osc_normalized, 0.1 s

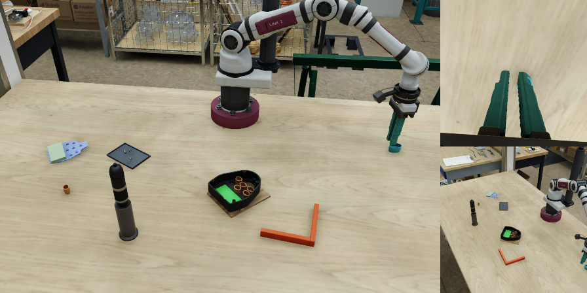R 168 493 65, 1 -1 -100, -98 -22 -1, 12. Camera 1242 121 795, -79 -11 -60, -14 99 0

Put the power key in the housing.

[-0.036, 0.049, -0.013, 0.004, -0.003, 0.026, 0.71]
